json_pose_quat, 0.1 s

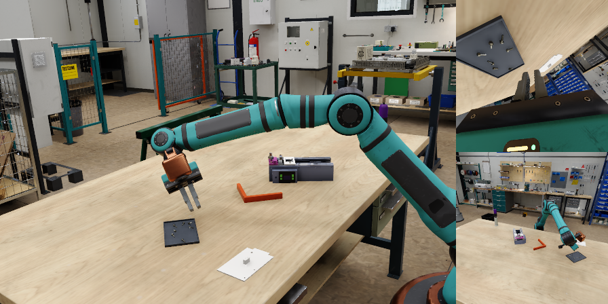R 816 351 839, -63 41 -67, -73 -61 31, 11. Base. Camera 182 1325 1361, 45 -84 -30, -89 -45 -5
{"arm": {"position": [0.816, 0.351, 0.839], "rotation": [0.029, -0.799, 0.441, 0.408], "gripper": 0.011}, "base": [0.000, 0.000, 0.000]}

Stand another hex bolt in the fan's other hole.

{"arm": {"position": [0.821, 0.406, 0.824], "rotation": [0.083, -0.857, 0.283, 0.423]}}
